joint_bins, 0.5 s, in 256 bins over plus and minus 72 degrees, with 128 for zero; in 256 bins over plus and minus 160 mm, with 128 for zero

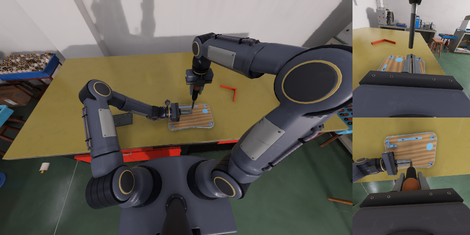R joints -34 21 -19 93 -13 73 21, 443 -140 274, 0 0 -100, 0 -100 0, 34. L joints 7 70 18 100 80 49 15, 438 -130 103, 0 -100 -8, -100 0 1, 3. Torso joints 480. Base. Camera 41 -6 717, 51 -5 -86, -9 -100 0

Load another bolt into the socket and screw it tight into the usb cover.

128 129 128 133 128 123 129 56 128 128 128 128 128 128 128 12 128 128 128 128
